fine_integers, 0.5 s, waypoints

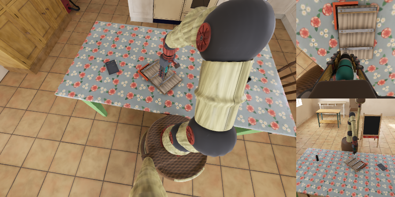R 472 -95 931, 1 1 -100, 40 -92 -1, 34. Base. Camera 32 172 1623, 38 -13 -91, -31 -95 0
47223,-9480,93061,-30639,-6450,-124,3361,0,0,0

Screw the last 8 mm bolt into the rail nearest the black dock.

47230,-9479,93174,-30648,-6451,-125,128,-7,-11,0
